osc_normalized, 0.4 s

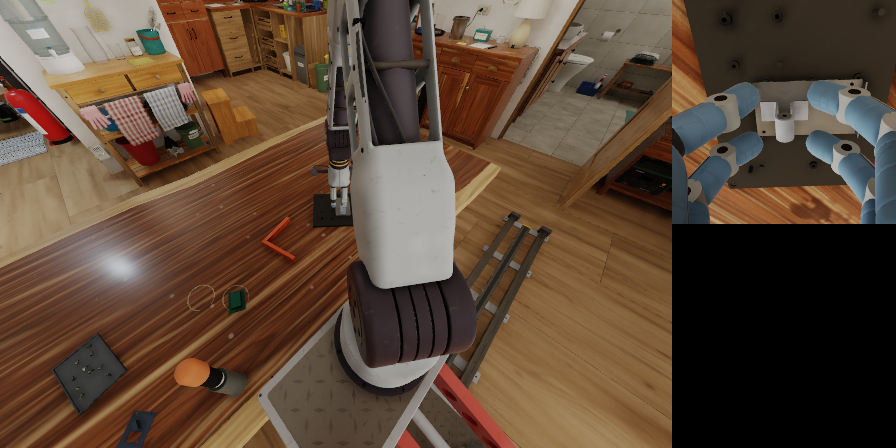R 669 -284 830, 1 0 -100, 73 -69 0, 30, tips 18 -23 146, 18 23 147, -18 23 147, -18 -23 147. Base. Head -45 50. Camera 261 136 1389, 45 -45 -77, -71 -71 0

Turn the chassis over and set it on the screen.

[0.000, 0.000, -0.040, 0.000, 0.000, 0.000, 0.53, 0.000, 0.000, 0.000, 0.000, 0.000, 0.000, 0.000, 0.000, 0.000, 0.000, 0.000, 0.000, 0.000, 0.000, 0.000, 0.000, 0.000]
